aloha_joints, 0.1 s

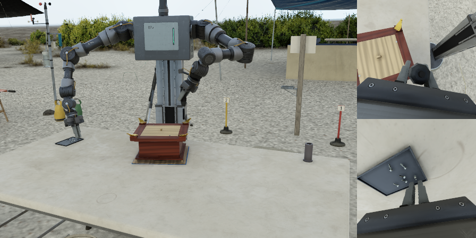R joints 41 65 -105 76 -13 8 44, 349 -504 31, 19 29 -94, -83 55 0, 9. L joints 64 45 -77 112 -69 9 38, 398 167 292, -24 -52 -82, -91 42 0, 31. Torso joints 933. Base. Camera 2355 507 698, -95 -18 -26, -18 98 -2
[1.113, 0.794, -1.351, 1.955, -1.201, 0.152, 0.661, 0.29, 0.713, 1.127, -1.838, 1.330, -0.228, 0.134, 0.772, 0.09, 0.933, 0.000, 0.000, 0.000]

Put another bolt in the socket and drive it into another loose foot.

[1.103, 0.797, -1.350, 1.953, -1.190, 0.149, 0.650, 0.00, 0.699, 1.112, -1.834, 1.307, -0.217, 0.140, 0.778, 0.09, 0.934, 0.000, 0.000, 0.000]
